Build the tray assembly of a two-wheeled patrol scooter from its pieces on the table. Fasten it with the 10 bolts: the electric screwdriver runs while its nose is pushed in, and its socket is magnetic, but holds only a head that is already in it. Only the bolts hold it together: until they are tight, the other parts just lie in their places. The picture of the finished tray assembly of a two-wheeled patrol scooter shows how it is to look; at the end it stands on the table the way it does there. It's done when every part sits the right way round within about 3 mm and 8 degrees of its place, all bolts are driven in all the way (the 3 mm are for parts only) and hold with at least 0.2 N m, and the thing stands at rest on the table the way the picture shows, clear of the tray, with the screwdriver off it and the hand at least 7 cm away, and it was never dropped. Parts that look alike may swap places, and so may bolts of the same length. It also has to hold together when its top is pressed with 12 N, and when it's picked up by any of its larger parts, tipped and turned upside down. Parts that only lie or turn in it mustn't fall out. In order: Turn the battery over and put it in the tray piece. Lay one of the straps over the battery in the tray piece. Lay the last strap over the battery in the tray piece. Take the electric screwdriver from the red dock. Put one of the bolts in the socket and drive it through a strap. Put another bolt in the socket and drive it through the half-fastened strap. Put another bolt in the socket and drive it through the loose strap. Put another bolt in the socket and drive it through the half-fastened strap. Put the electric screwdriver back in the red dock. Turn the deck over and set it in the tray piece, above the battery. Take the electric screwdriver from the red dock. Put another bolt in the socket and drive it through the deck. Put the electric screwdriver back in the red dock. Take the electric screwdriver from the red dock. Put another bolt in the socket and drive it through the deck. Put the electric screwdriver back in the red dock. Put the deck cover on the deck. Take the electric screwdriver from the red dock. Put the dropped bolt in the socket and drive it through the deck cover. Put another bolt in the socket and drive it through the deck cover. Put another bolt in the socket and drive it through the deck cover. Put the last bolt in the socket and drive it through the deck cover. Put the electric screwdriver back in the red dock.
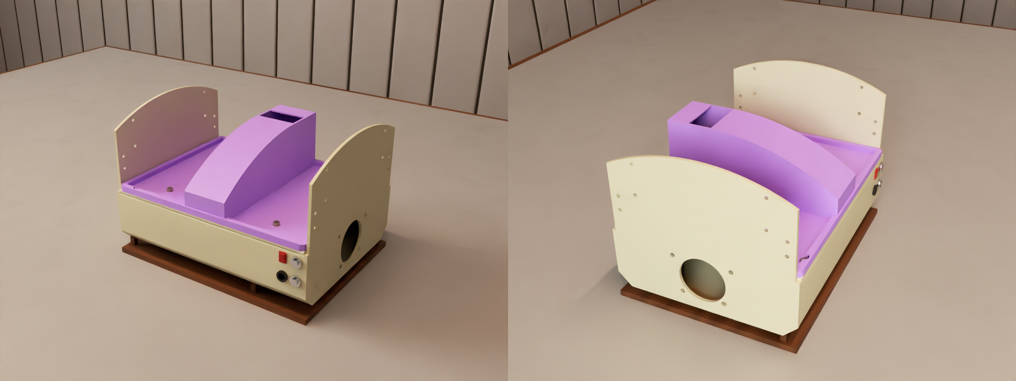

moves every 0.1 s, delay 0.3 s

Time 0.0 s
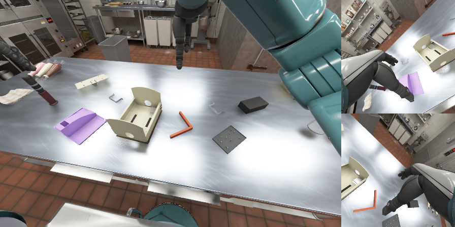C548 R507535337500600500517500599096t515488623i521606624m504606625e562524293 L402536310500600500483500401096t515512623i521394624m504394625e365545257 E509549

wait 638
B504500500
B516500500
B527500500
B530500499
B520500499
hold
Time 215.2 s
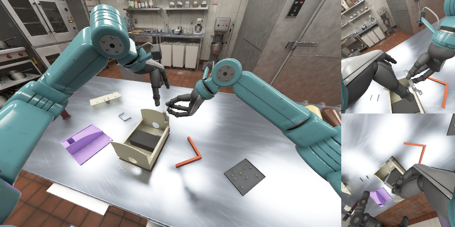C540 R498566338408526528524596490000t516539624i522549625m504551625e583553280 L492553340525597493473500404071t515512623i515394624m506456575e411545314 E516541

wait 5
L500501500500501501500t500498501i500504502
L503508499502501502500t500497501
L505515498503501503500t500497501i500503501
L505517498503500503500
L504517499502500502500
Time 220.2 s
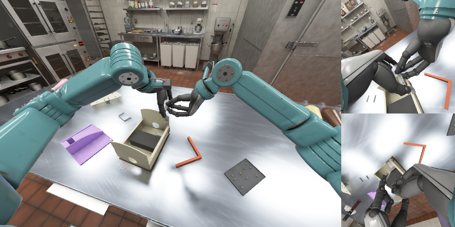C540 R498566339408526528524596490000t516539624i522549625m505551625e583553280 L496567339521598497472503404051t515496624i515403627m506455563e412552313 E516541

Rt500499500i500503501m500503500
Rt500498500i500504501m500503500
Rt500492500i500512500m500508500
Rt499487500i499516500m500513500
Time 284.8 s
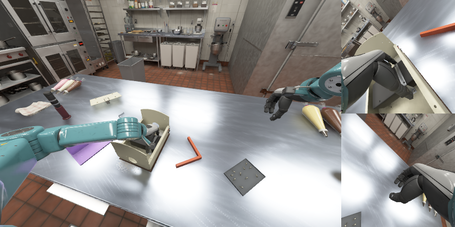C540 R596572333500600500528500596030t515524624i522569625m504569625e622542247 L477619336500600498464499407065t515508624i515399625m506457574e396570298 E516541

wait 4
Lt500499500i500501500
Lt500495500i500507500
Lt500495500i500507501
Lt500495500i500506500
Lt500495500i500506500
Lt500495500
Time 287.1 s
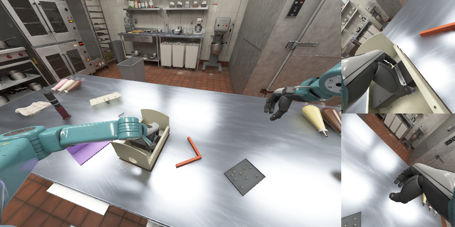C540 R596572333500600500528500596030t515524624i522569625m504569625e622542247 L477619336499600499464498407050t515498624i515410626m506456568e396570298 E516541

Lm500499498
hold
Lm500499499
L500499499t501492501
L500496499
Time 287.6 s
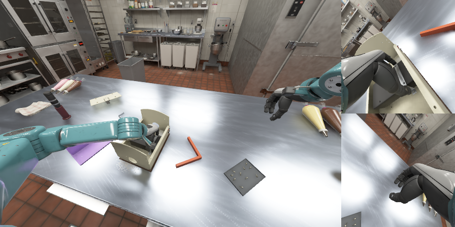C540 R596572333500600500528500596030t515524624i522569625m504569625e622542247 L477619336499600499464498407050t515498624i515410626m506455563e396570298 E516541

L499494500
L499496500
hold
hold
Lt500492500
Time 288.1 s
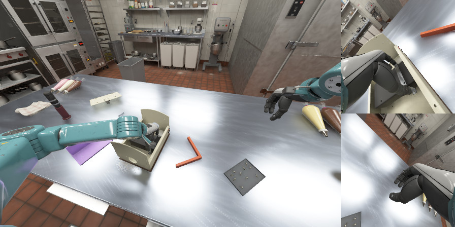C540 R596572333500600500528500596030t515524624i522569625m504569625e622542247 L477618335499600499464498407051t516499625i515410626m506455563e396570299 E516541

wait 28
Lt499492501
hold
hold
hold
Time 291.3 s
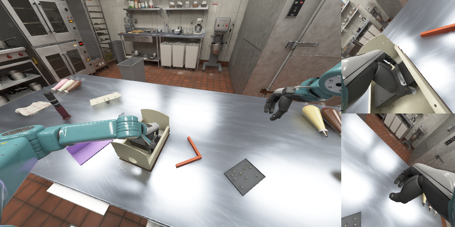C540 R596572333500600500528500596030t515524624i522569625m504569625e622542247 L477618335499600499464498407051t516498624i515410626m506455563e396570299 E516541

Lt501491500
hold
hold
Lt500492501
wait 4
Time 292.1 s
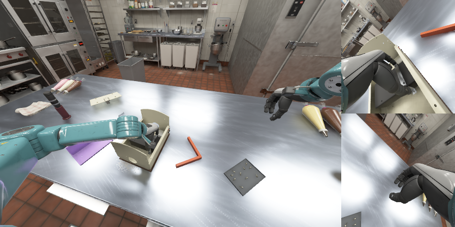C540 R596572333500600500528500596030t515524624i522569625m504569625e622542247 L477618335499600499464498407051t515498624i515410626m506455563e396570299 E516541

hold
hold
hold
Lt501491500
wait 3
Lt500492501
hold
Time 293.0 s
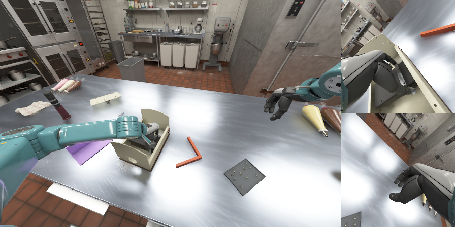C540 R596572333500600500528500596030t515524624i522569625m504569625e622542247 L477618335499600499464498407050t515498624i515410626m506455563e396570299 E516541

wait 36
Lt501491500
hold
hold
hold
Lt500492501
hold
hold
L501501501
L501502501500501499500
L501502502t500491500
L500502502501500499500
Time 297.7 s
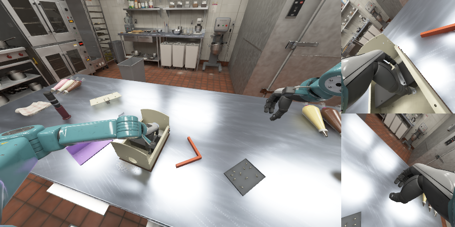C540 R596572333500600500528500596030t515524624i522569625m504569625e622542247 L477618335499600499464498407051t516499625i515410626m506455563e396570299 E516541

L500502501
L500503500500500499500
L500503500
L500503500
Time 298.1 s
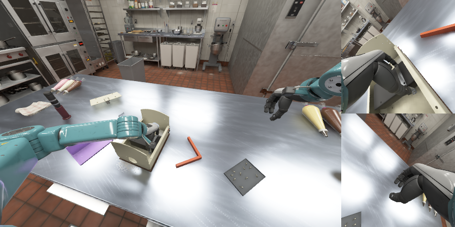C540 R596572333500600500528500596030t515524624i522569625m504569625e622542247 L478618336500600499463499407051t515499625i515410626m506455563e396570298 E516541

L500500500
hold
hold
hold
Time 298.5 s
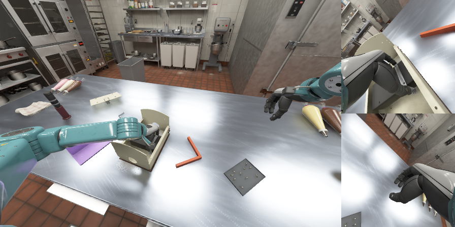C540 R596572333500600500528500596030t515524624i522569625m504569625e622542247 L478620336501600499463500407050t516498624i515411626m506455563e396570298 E516541

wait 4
Lt500493501i500506500
Lt500497500i500502500
Lt500501500i500499500
Li500499500
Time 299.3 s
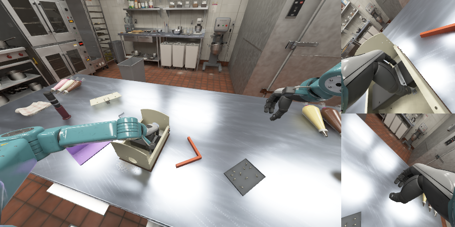C540 R596572333500600500528500596030t515524624i522569625m504569625e622542247 L478620336501600499463500407050t515498624i515411626m506455563e396570298 E516541

Lt500502500i500498500
Lt500502500i500498500
Lt500505500i500495500m500500501
Lt500507500i500491500m500501505
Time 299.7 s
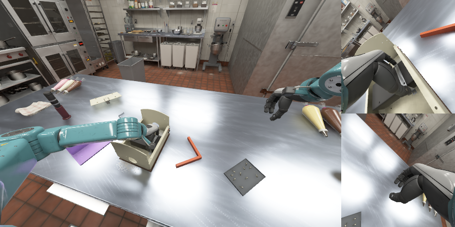C540 R596572333500600500528500596030t515524624i522569625m504569625e622542247 L478619336501600499463500407052t515500624i515409625m506455563e396570298 E516541

Lm500500506
Lm500500506
Lm500500506
Lm500501505
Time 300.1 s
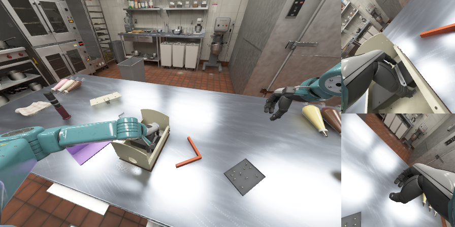C540 R596572333500600500528500596030t515524624i522569625m504569625e622542247 L478619336501600499463500407063t515506624i515400625m506456566e396570298 E516541

hold
hold
Lm500500501
hold
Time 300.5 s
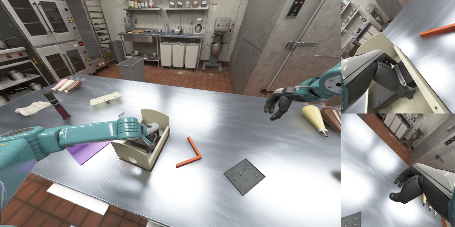C540 R596572333500600500528500596030t515524624i522569625m504569625e622542247 L478619336501600499463500407064t515508624i515400625m506456573e396570298 E516541

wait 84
L500500499500500501500
hold
L500500499500500502500
L499500498
L499500499500500501500
hold
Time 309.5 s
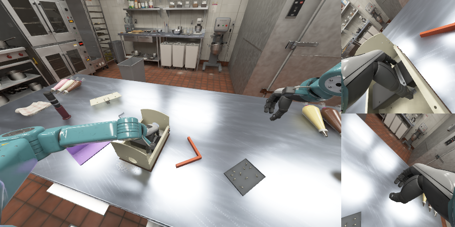C540 R596572333500600500528500596030t515524624i522569625m504569625e622542247 L478619336500600499463499407064t515508624i515400625m506456574e396570298 E516541

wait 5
Lt500495500i501502500
Li501503500
Lt500495500i500501500
Lt500495500i500494498
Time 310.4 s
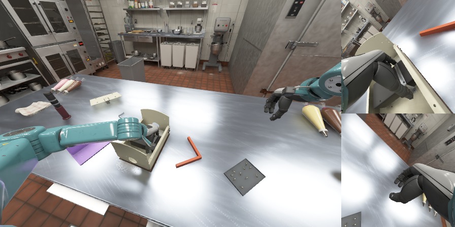C540 R596572333500600500528500596030t515524624i522569625m504569625e622542247 L477619335499600499463499407064t515508624i515400625m506456574e396570298 E516541

Lt500495500
Lt500495500
Lt500499500i500496499
L500500500t500496500i500501500m500500498
Lt500493501i500505501m500500497
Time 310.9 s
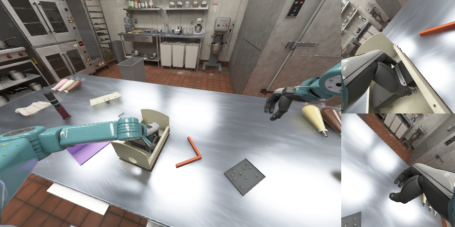C540 R596572333500600500528500596030t515524624i522569625m504569625e622542247 L477619335499600499463499407054t515500624i515403626m506456574e396570298 E516541

Lm500500497
Lt500493501i500503501m500500497
Lt500493500m500500497
Lm500500497
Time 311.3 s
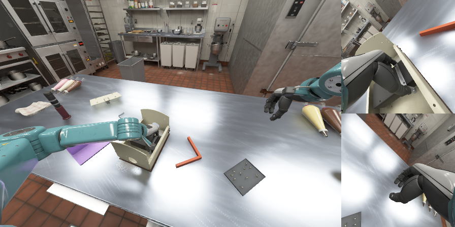C540 R596572333500600500528500596030t515524624i522569625m504569625e622542247 L477619335499600499463499407051t515497624i515405627m506456573e396570298 E516541

Lm500500497
Li500503500m500500497
Lt500495500m500500497
Lt500494500i500503500m500500497
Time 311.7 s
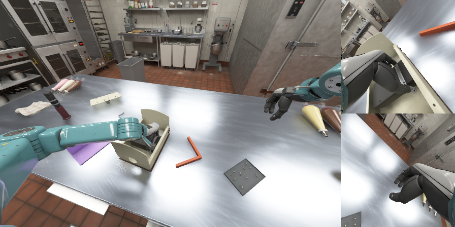C540 R596572333500600500528500596030t515524624i522569625m504569625e622542247 L477619335499600499463498407048t515494625i515406627m506456569e396570298 E516541

Lt500494500i500503500m500500497
L500497500t500494500m500499498
L501494500
L501495500t500494500i500504500
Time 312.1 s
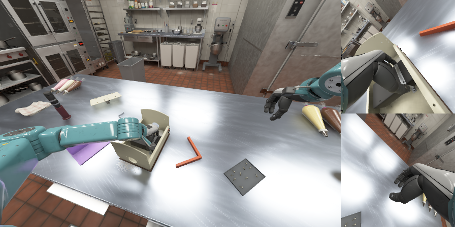C540 R596572333500600500528500596030t515524624i522569625m504569625e622542247 L477619335499600499463499407045t516493625i515408627m506456565e396570298 E516541

hold
hold
Lt500494500
hold
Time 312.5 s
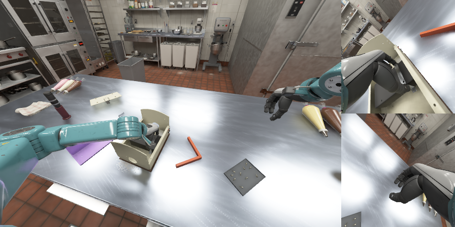C540 R596572333500600500528500596030t515524624i522569625m504569625e622542247 L477618335499600499463498407045t515492625i515408627m506455563e396570299 E516541

Li500505500
hold
Lt500493499
hold
Li500506501
Lt501493500
hold
Li500506500
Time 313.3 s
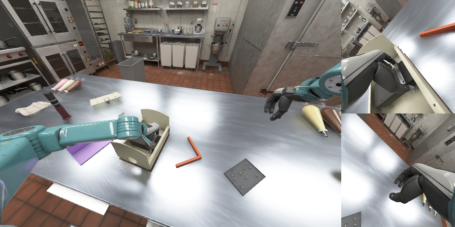C540 R596572333500600500528500596030t515524624i522569625m504569625e622542247 L477618335499600499463498407044t515491624i515408626m506455563e397570299 E516541

hold
hold
Lt500493500
hold
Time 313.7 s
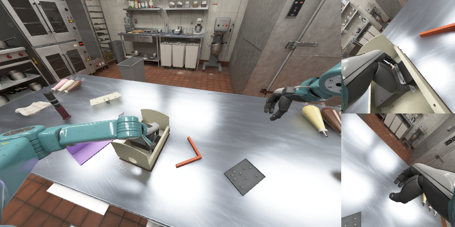C540 R596572333500600500528500596030t515524624i522569625m504569625e622542247 L477618335499600499463499407044t515491624i515409626m506455563e397570299 E516541

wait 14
Li501506501
hold
hold
hold
hold
hold
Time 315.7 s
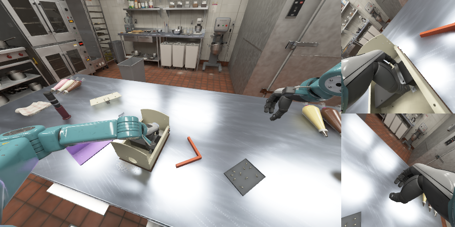C540 R596572333500600500528500596030t515524624i522569625m504569625e622542247 L477618335499600499463498407044t515491624i516409626m506455563e397570299 E516541

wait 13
Lt501493500
hold
hold
Li500507500
hold
hold
Li500506501
hold
hold
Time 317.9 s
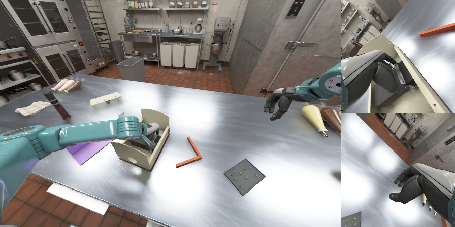C540 R596572333500600500528500596030t515524624i522569625m504569625e622542247 L477618335499600499463499407044t516491624i516409626m506455563e396570299 E516541

hold
hold
hold
hold
hold
hold
hold
Lt500493500
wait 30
L499501500
L498503500
L499504500
L499504499
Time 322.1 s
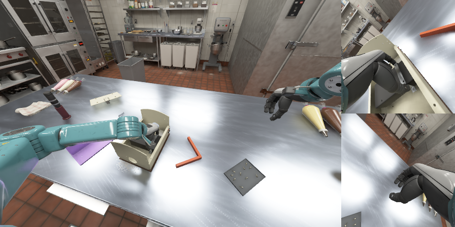C540 R596572333500600500528500596030t515524624i522569625m504569625e622542247 L477618335499600499463499407044t516491624i515409626m506455563e396570299 E516541

L500503499
L500500500i500507500
hold
hold
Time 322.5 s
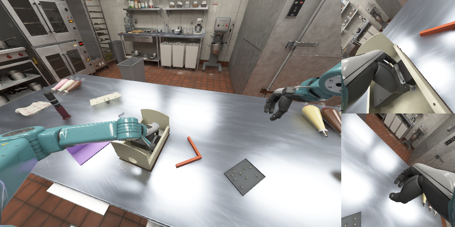C540 R596572333500600500528500596030t515524624i522569625m504569625e622542247 L477619335499600499463499407044t516491624i515408626m506455563e396570298 E516541

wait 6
L500500499
hold
hold
L500501499
hold
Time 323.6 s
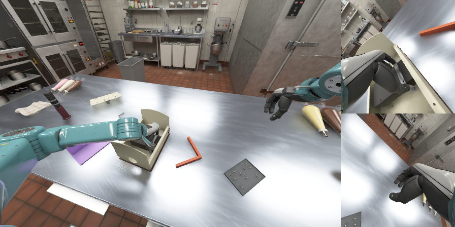C540 R596572333500600500528500596030t515524624i522569625m504569625e622542247 L477619335499600499463499407044t516491624i515408626m506455563e396570298 E516541

hold
L501500500
hold
hold
L500500501
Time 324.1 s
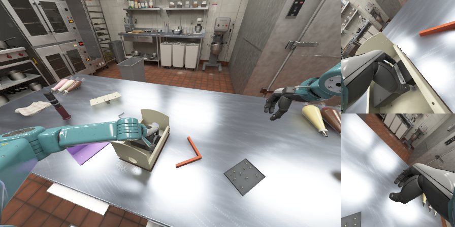C540 R596572333500600500528500596030t515524624i522569625m504569625e622542247 L477619335499600499463499407044t515491624i515408626m506455563e396571298 E516541

hold
L500501500
hold
hold
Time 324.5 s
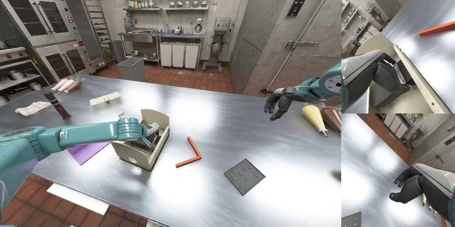C540 R596572333500600500528500596030t515524624i522569625m504569625e622542247 L477619335499600499463499407044t515491624i515408626m506455563e396571298 E516541

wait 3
Le504525488
hold
L499501500500499500500
L499500501
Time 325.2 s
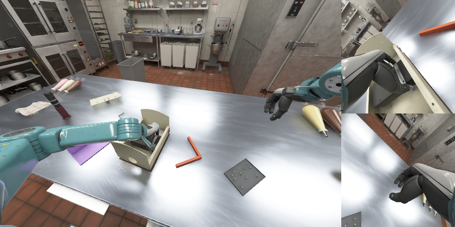C540 R596572333500600500528500596030t515524624i522569625m504569625e622542247 L477619335498600499463499407044t515491624i515408626m506455563e396571298 E516541

Lt500493500
L499500500
L499501499
L500501499
L501501499
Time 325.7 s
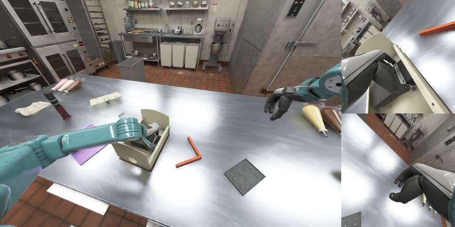C540 R596572333500600500528500596030t515524624i522569625m504569625e622542247 L477620335499600499464499407044t516491624i515408626m506455563e397577295 E516541

L502500500
hold
L500501501
L500501502
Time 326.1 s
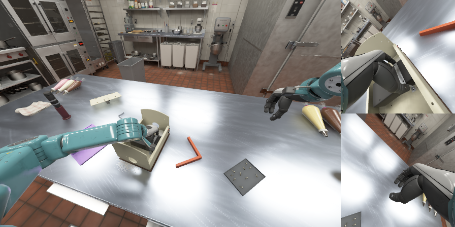C540 R596572333500600500528500596030t515524624i522569625m504569625e622542247 L477620335499600499464499407044t515491624i515408626m506455563e397577295 E516541

L499501501
hold
L500500499t500492500i500507501
L500500499
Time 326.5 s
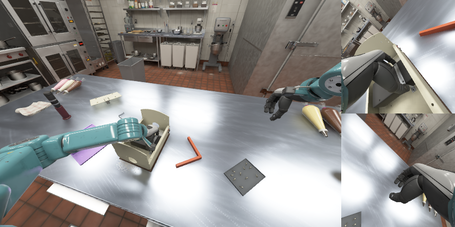C540 R596572333500600500528500596030t515524624i522569625m504569625e622542247 L477620335499600499464499407044t515491624i515408626m506455563e398577295 E516541

hold
Li501508500
Le506521489
hold
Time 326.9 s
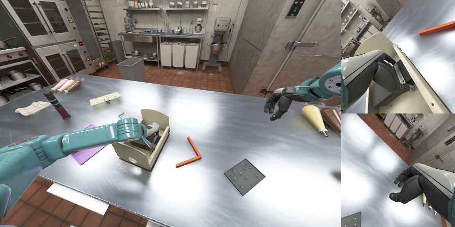C540 R596572333500600500528500596030t515524624i522569625m504569625e622542247 L477620335499600499464499407043t515490625i515408626m506455563e397577295 E516541

Lt500494500i500506501
Lt500498500i500502501
Lt500501500i499500500
Lt500501500i500499500
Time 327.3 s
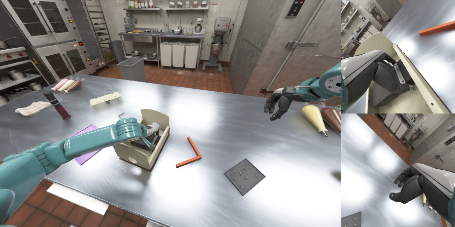C540 R596572333500600500528500596030t515524624i522569625m504569625e622542247 L477620335499600499464499407043t515491625i516409625m506455563e399582292 E516541

Lt500502500i500499500
Lt500502500i500498500
Lt500506500i500495500m500500501
Lt500514500i500490499m500501505
Li500493499m500502507
Lt500508499i500498500m500501507
Lm500500506
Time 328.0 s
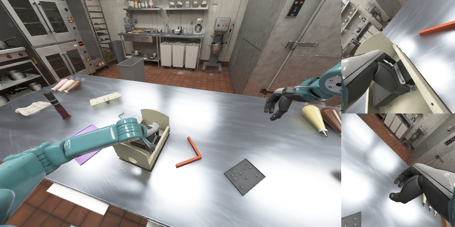C540 R596572333500600500528500596030t515524624i522569625m504569625e622542247 L477620335499600499464499407049t515494625i515404626m506455563e399582292 E516541

hold
hold
Lm500500501
hold
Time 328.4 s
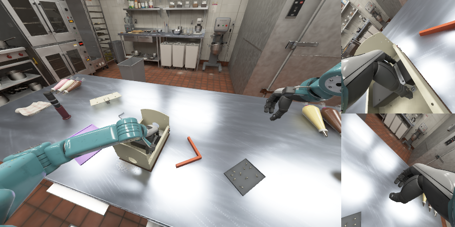C540 R596572333500600500528500596030t515524624i522569625m504569625e622542247 L477620335499600499464499407064t515507624i515398625m506457572e399582292 E516541

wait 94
L500499501
L501499502500500499500
L501499502500500498500
hold
hold
hold
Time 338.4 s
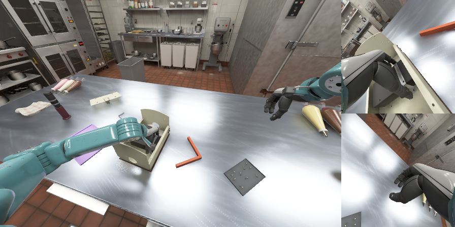C540 R596572333500600500528500596030t515524624i522569625m504569625e622542247 L477620335499600499464499407064t515507624i515398625m506457574e399582292 E516541

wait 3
Lt500497500i500502500
Lt500494500i500505500
Lt500494500i500505500
Lt500495500i500505500
Lt500494500i500505500
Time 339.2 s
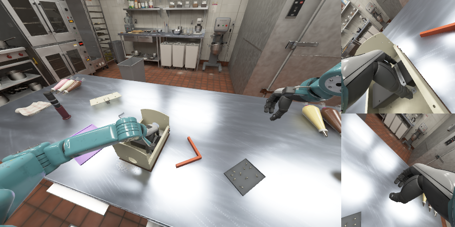C540 R596572333500600500528500596030t515524624i522569625m504569625e622542247 L477619335500600499464499407063t515506624i515399625m506457574e399582292 E516541

Lt500494500i500505500
Lt500494500i500505500
Lt500497500i500503500
Lt500493501i500507501m500500498
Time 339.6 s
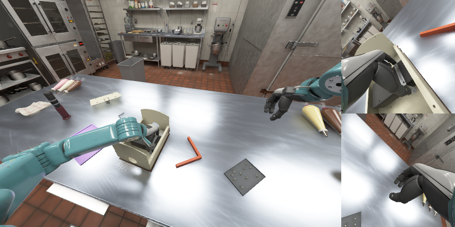C540 R596572333500600500528500596030t515524624i522569625m504569625e622542247 L477619335500600499464499407051t515498624i515407625m506457574e398582292 E516541

Lt500492501i500509501m500500497
Lt501490501i501510501m500500497
Lm500500497
Lm500500497
Lm500500497
Lt500491500m500500497
